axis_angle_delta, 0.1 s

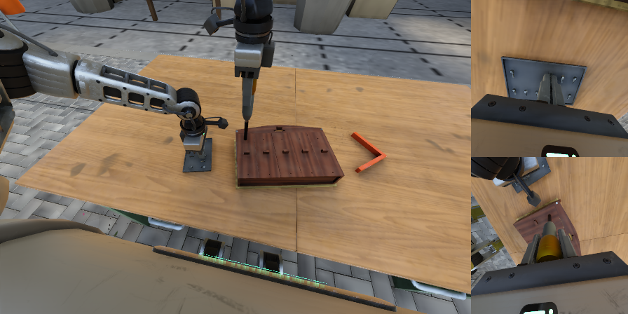R 464 52 993, 0 0 -100, 100 0 0, 34. L 411 196 775, 0 0 -100, -99 -15 0, 2. Base. Head 11 55. Camera 110 14 1226, 57 11 -82, 20 -98 0

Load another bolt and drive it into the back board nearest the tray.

right position: 0.0 0.0 -0.3; rotation: 0.22 0.97 0.03 0.1; gripper: 2.5
left position: 0.0 0.0 -0.1; rotation: -0.87 0.02 0.48 0.1; gripper: 0.0
